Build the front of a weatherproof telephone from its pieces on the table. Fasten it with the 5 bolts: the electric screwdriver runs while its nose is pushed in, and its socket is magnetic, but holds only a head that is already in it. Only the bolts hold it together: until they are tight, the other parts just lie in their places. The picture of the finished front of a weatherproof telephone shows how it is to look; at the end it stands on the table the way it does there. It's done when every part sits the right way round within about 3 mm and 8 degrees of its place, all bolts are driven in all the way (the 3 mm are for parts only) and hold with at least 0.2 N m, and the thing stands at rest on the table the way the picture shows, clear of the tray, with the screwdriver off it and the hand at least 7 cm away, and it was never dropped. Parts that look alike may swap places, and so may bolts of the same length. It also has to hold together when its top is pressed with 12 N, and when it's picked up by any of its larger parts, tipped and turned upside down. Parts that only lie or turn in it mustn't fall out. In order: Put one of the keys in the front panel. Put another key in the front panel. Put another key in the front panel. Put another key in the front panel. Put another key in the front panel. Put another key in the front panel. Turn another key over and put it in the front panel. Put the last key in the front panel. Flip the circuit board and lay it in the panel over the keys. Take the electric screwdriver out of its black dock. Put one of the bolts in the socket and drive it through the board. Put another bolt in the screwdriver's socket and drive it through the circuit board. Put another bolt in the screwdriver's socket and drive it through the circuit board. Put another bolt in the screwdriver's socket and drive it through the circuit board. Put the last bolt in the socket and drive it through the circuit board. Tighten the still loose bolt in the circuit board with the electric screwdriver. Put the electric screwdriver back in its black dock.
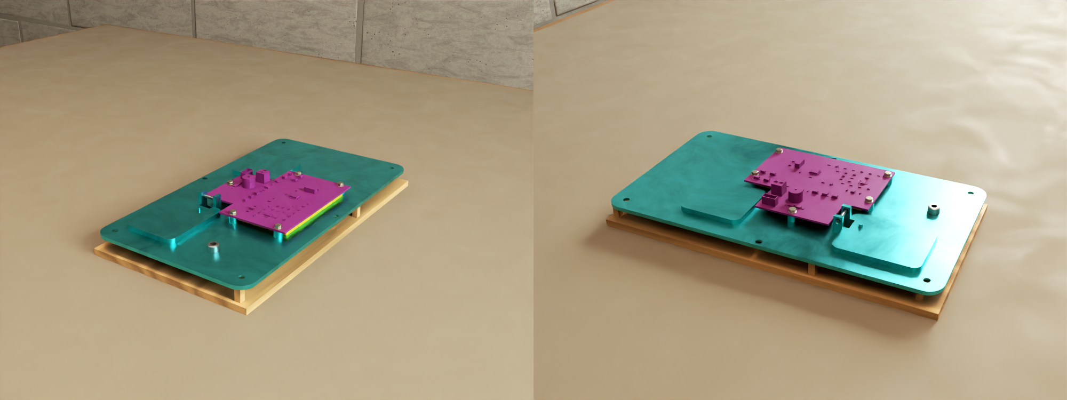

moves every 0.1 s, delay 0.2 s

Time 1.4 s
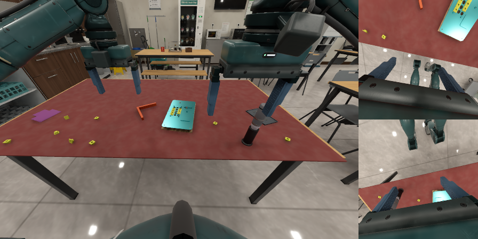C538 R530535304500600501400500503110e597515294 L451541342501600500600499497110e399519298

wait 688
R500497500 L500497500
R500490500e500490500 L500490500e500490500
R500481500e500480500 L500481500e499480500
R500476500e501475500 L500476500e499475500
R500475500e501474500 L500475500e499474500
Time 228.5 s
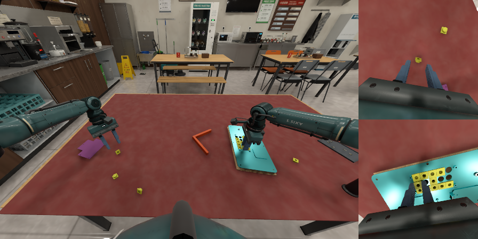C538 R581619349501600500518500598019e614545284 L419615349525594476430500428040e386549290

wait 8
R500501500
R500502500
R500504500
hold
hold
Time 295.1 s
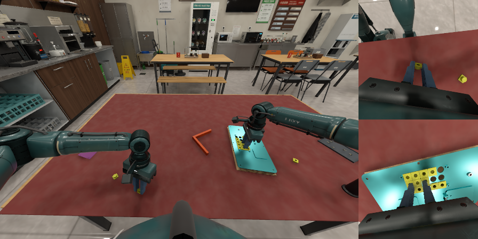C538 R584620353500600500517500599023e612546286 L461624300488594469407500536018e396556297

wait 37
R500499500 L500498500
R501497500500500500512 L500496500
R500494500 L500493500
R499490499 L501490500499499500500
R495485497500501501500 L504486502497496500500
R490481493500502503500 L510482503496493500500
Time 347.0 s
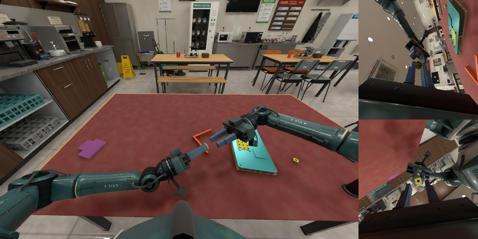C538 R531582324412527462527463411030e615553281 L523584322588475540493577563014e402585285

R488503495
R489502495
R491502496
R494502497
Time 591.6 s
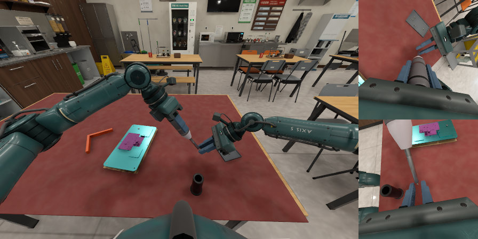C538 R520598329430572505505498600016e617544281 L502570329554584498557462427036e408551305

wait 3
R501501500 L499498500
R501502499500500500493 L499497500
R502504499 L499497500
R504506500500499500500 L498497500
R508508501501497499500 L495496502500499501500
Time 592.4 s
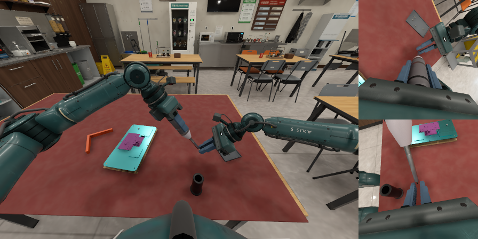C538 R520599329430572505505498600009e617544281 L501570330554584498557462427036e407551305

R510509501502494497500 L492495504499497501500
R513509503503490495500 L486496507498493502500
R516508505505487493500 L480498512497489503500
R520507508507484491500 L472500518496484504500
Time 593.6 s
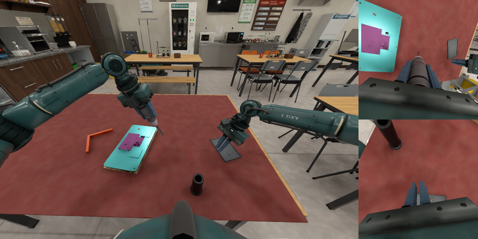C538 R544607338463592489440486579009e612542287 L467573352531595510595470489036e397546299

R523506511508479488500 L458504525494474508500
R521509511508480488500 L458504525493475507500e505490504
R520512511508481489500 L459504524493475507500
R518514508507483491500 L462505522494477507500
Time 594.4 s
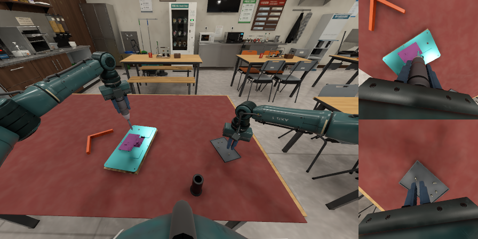C538 R562618346498600498405499530009e608543290 L431580373504600502579495561036e402541303

R501503501 L497502503499497501500
R501502500
Re498496502 L500500500
R500500500
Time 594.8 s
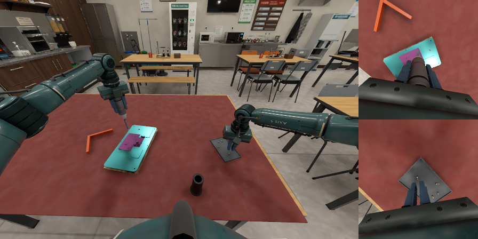C538 R563620347500600501403500525009e608543291 L427581375501600500573499568036e405540305

hold
hold
hold
hold
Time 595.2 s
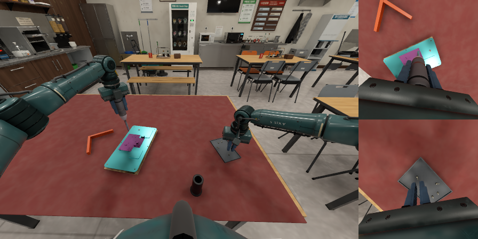C538 R563621347500600501403500525009e608543291 L427582375501600500573499568036e405540305

hold
hold
hold
hold
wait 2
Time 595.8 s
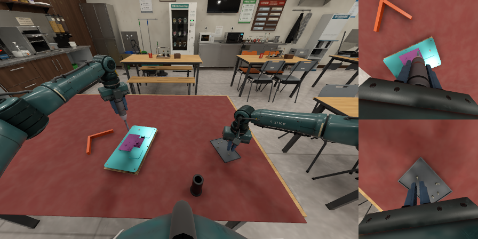C538 R563621347500600501403500525009e608543291 L427582375501600500573499568036e405540305

hold
hold
hold
hold
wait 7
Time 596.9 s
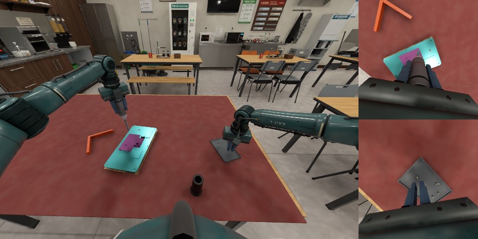C538 R563621347500600501403500525009e608543291 L427582375501600500573499568036e405540305

hold
hold
hold
hold
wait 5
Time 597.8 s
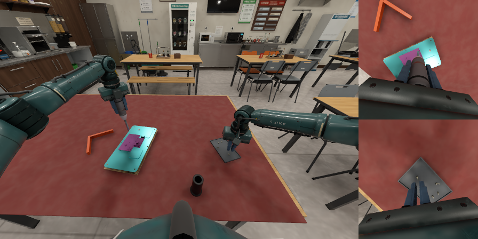C538 R563621347500600501403500525009e608543291 L427582375501600500573499568036e405540305

hold
hold
hold
hold
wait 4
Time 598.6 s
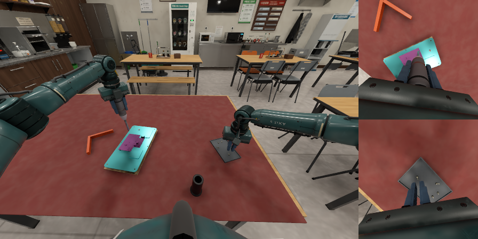C538 R563621347500600501403500525009e608543291 L427582375501600500573499568036e405540305

hold
hold
hold
hold
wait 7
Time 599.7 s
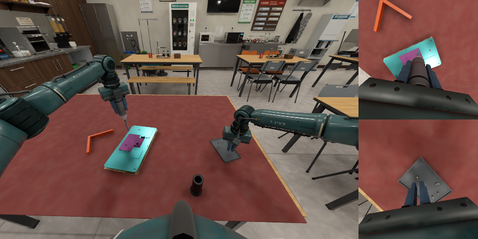C538 R563621347500600501403500525009e608543291 L427582375501600500573499568036e405540305

hold
hold
hold
hold
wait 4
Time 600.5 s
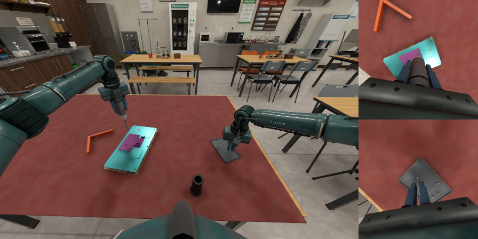C538 R563621347500600501403500525009e608543291 L427582375501600500573499568036e405540305

hold
hold
hold
hold
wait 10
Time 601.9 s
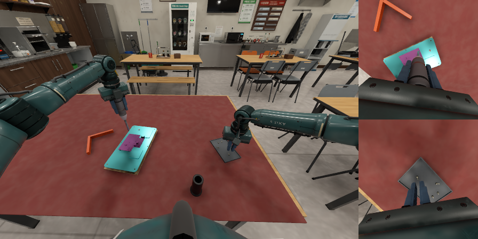C538 R563621347500600501403500525009e608543291 L427582375501600500573499568036e405540305

hold
hold
hold
hold
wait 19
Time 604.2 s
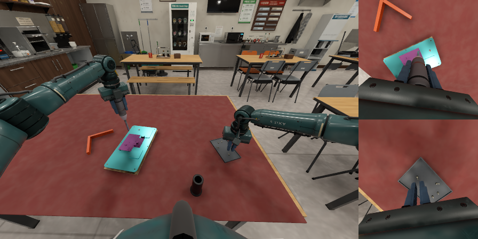C538 R563621347500600501403500525009e608543291 L427582375501600500573499568036e405540305

hold
hold
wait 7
L500500500
L501501500
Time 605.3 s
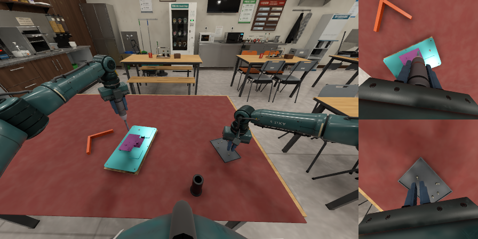C538 R563621347500600501403500525009e608543291 L427582375501600500573499568036e405540305

L501504500
L501507500
L500509500
L500508500
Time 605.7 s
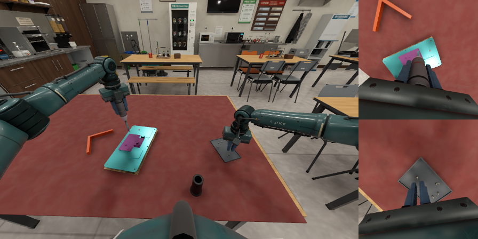C538 R563621347500600501403500525009e608543291 L427585375501600500573499568036e405541305

L500507500
L500504501
L500502501
L500500500
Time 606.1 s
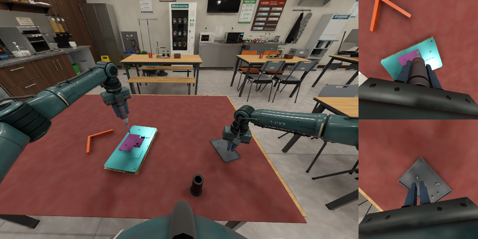C538 R563621347500600501403500525009e608543291 L427588375501600500573499568036e405543305

hold
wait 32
L500501500
L500503500
L500505499
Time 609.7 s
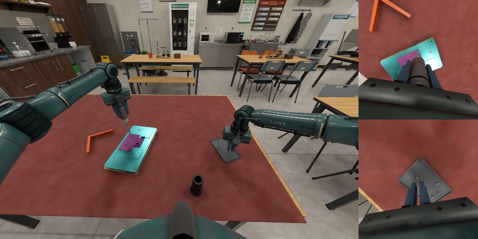C538 R563621347500600501403500525009e608543291 L427589376501600500573499568036e405543305

L500505499
L500505500
L500506500
L500506500
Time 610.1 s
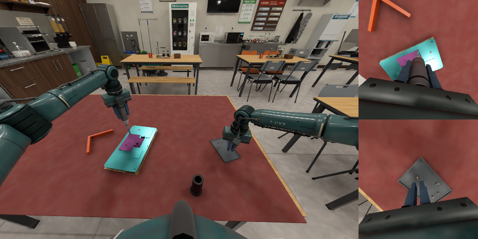C538 R563621347500600501403500525009e608543291 L427590376501600500573499568036e405544305

hold
L499505500
hold
hold
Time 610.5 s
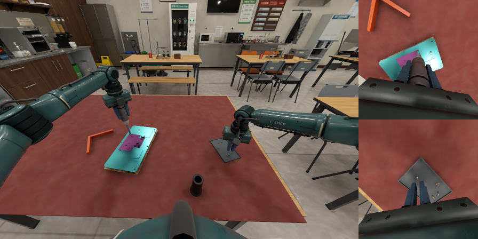C538 R563621347500600501403500525009e608543291 L427591376501600500573499568036e405545305

hold
L499505501
hold
Le504520500
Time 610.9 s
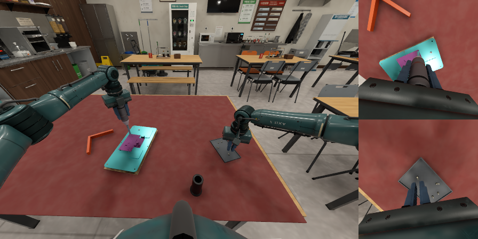C538 R563621347500600501403500525009e608543291 L427591375502600500573499568036e405545305

hold
L500505500500500500500
hold
hold
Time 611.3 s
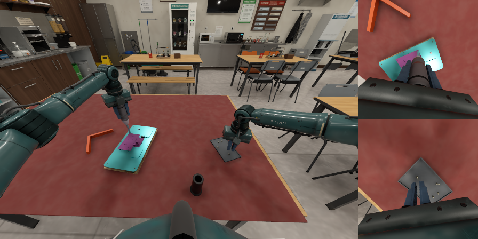C538 R563620347500600501403500525009e608543291 L427590376501600500574499568036e406548305

hold
hold
L499504500
hold
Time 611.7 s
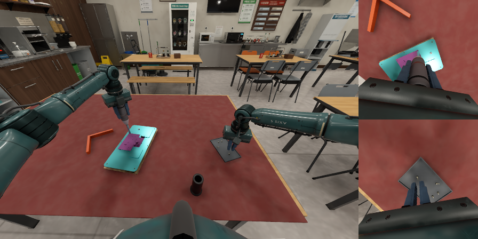C538 R563620347500600501403500526009e608543291 L427590376501600500573499568036e406548305

hold
hold
hold
hold
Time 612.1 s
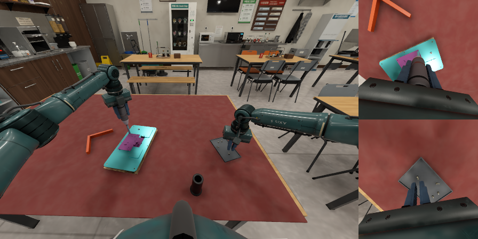C538 R563620347500600501403500525009e608543291 L427590376501600500573500568036e406548305

hold
hold
hold
hold
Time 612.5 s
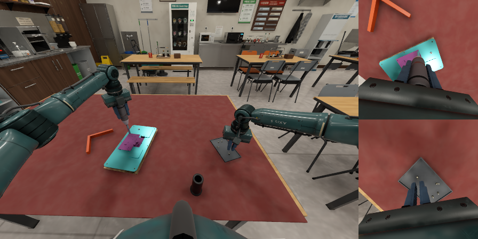C538 R563620347500600501403500525009e608543291 L427590376501600500574499568036e406548305

hold
hold
hold
L500502500
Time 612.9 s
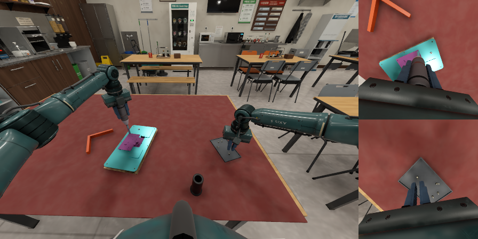C538 R563620347500600501403500525009e608543291 L427590376501600500574499568036e406548305

L500500500
L500496501
L500492501
L500485500
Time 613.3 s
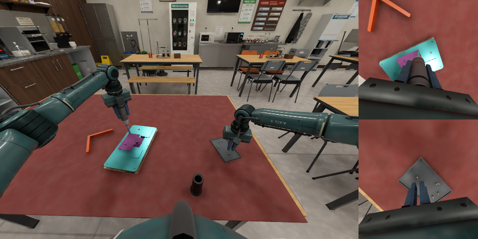C538 R563620347500600501403500525009e608543291 L427590375501600500574499568036e406548305

L500481499
L500485500
L500490500
L501494500
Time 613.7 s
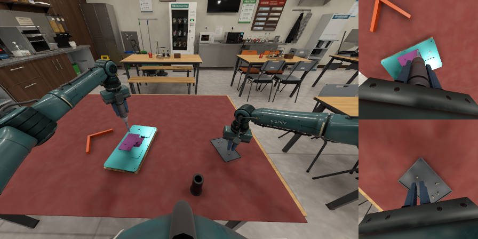C538 R563620347500600501403500525009e608543291 L427585375501600500574499568036e406546305

hold
hold
hold
hold
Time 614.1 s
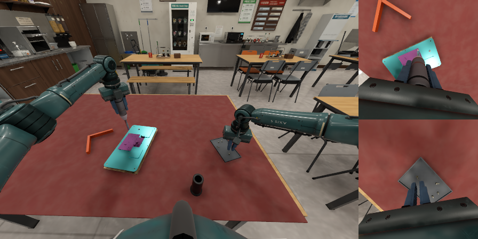C538 R563620347500600501403500525009e608543291 L427583376501600500574499568036e407545305

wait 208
R500502500
R500504500500499499500
R500508499
R499512500
R500512500500499500500
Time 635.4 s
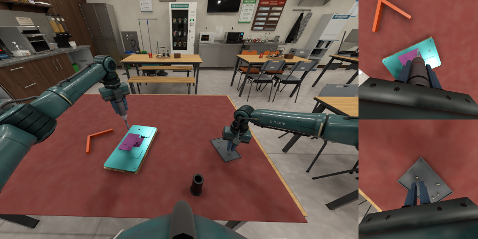C538 R563622347501600501403501525009e608543291 L427583376501600500574499568036e407545305

R500510500
R500508500
R500505500
R500503500
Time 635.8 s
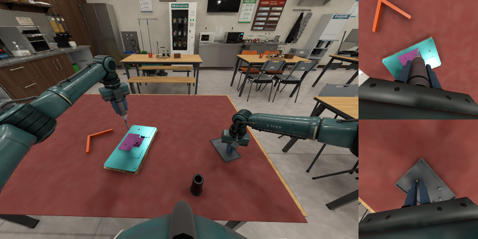C538 R563627347501600500403501524009e607545292 L427583376501600500574499568036e407545305

hold
R500501500500500500492
hold
hold
hold
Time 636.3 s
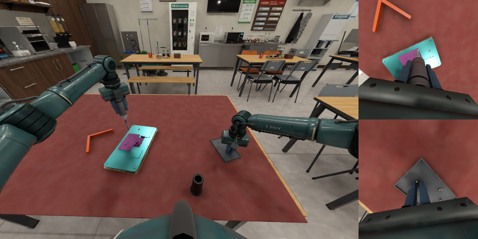C538 R563628347501600501403501524004e606546292 L427583376501600500574499568036e407545305

hold
hold
hold
hold
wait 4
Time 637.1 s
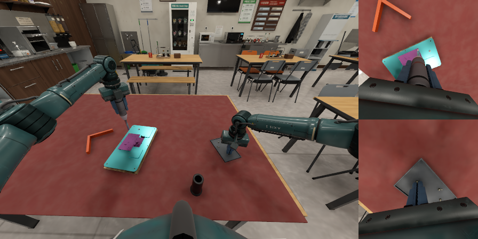C538 R563628347501600501403501524002e606546292 L427583376501600500574499568036e407545306

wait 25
R500500500 L501499499
R500498500 L504498497500500499500
R500496499 L509497495500500497500
R499492499499501500500 L515496492500500496500
R496487500498502500500 L522494488500500494500
R491481500496505501500 L529492485500500492500
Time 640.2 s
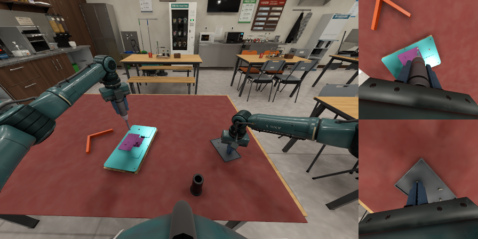C538 R563626347501600500403501524002e607545292 L430582374504600500574497568036e406546305

R486476498493509502500 L533491482499500491500
R479474497489513503500 L535491481499500490500
R471475497486516503500 L536490480500500489500e495507496
R463479496484519504500 L536490480500500489500
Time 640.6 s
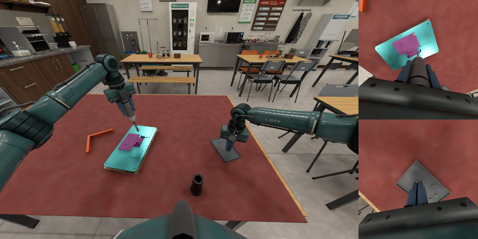C538 R559619346500600494405501532002e605543293 L441580368514599500573490568036e404549304

R458483496483521505500 L535490480499500489500
R454489497482522505500 L536490481499500489500
R452493498482522504500 L536490481499500489500
R450496498483522504500 L536490481500500489500
